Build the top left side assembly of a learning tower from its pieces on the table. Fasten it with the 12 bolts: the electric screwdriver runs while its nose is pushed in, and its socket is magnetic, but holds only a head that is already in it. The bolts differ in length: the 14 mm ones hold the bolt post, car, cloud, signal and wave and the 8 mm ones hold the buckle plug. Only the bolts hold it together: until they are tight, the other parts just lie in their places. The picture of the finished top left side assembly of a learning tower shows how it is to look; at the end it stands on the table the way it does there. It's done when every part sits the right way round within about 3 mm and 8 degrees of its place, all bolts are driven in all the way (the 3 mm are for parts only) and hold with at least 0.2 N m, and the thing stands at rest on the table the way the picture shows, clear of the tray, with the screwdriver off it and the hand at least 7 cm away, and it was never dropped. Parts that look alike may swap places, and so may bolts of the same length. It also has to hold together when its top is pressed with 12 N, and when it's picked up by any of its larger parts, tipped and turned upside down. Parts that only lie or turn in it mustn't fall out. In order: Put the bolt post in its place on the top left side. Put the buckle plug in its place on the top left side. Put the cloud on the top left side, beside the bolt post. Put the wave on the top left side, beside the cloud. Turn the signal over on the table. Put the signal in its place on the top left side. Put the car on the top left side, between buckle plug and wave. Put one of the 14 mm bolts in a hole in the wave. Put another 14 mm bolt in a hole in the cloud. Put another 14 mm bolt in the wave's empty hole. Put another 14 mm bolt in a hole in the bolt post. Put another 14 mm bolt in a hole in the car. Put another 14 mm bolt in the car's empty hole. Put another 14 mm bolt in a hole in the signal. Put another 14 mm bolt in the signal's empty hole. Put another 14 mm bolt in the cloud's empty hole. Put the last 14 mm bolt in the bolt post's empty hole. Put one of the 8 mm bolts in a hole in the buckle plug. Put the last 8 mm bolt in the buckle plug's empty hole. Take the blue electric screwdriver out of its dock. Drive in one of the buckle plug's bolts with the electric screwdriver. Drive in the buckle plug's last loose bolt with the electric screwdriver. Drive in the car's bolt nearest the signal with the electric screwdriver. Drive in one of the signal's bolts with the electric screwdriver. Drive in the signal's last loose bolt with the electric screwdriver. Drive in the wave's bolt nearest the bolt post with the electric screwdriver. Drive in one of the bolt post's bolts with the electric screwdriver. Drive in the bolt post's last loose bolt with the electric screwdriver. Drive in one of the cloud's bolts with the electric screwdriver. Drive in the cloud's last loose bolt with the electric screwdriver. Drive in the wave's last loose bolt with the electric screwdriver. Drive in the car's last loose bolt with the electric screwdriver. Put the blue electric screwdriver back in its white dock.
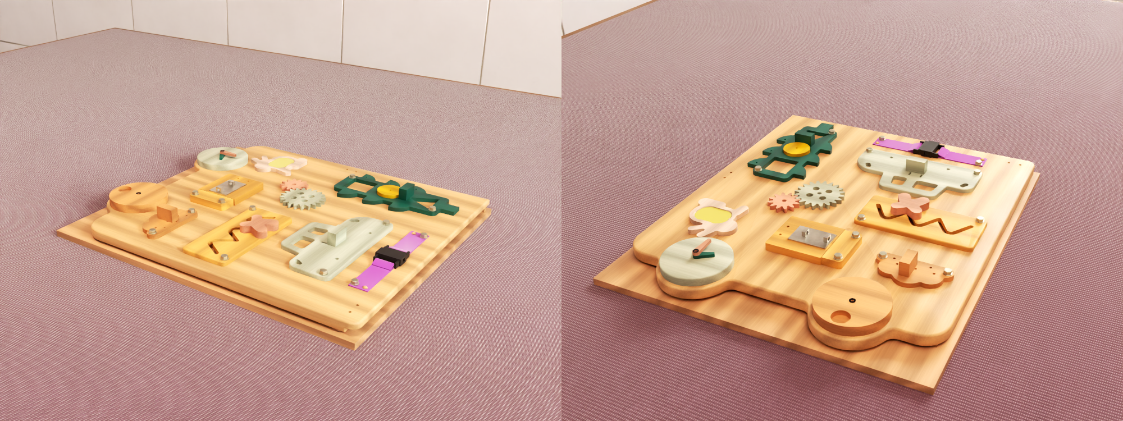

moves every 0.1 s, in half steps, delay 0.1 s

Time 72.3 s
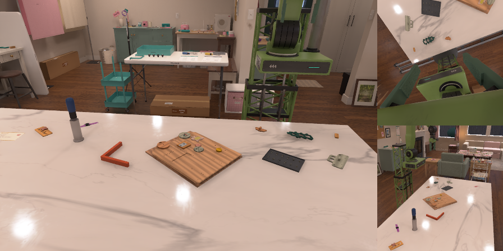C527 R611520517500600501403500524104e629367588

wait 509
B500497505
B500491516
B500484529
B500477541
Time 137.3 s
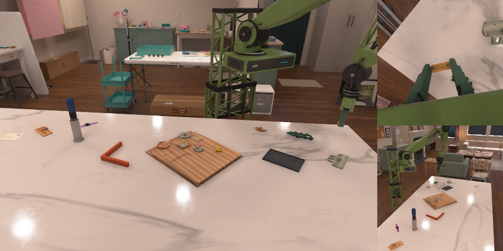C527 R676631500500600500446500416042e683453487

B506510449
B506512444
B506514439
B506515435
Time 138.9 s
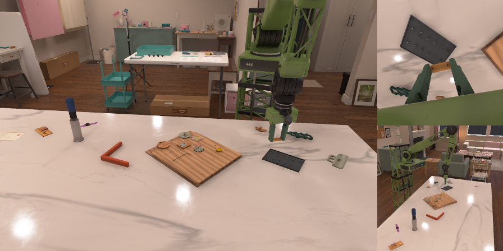C527 R585631469499600500401499488042e579453455

B492521421
R502500499 B491519424
B490517427
B490516430
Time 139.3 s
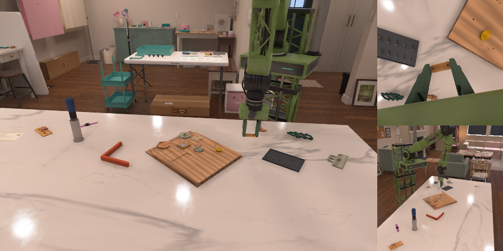C527 R561631480499600500401499512042e552453468

B491514434
B491512439
B491510444
B491509449
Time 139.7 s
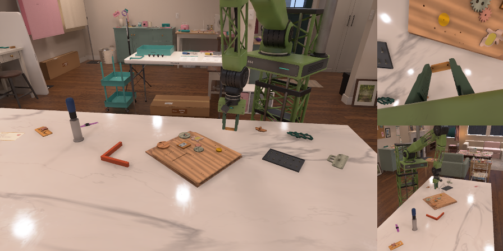C527 R544631495499600500405499531042e533453485

B492507454
B493506460
B495505466
B496504472
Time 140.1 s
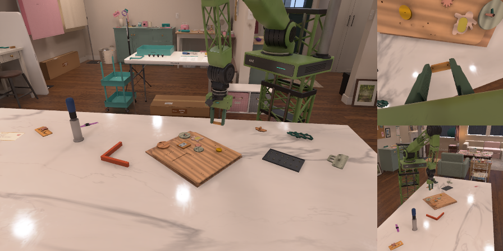C527 R533631508499600500410499544042e522453498

B496502479
B497501485
B499501492
hold
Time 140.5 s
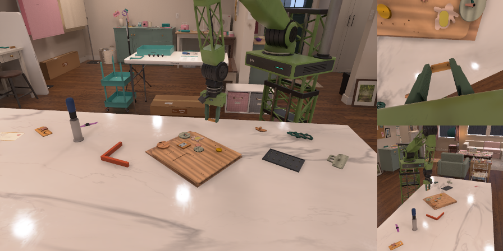C527 R529630514499600500413499549042e518453504

hold
hold
hold
hold
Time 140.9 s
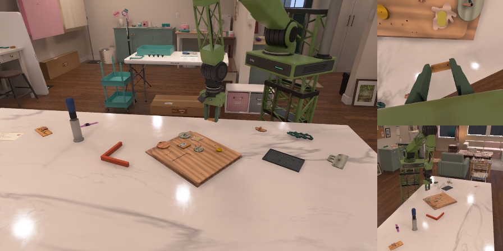C527 R529631514499600500413499549042e518453504

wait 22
R499500498
R493502493500502500500
R484502484500504500500
R471504471500506500500
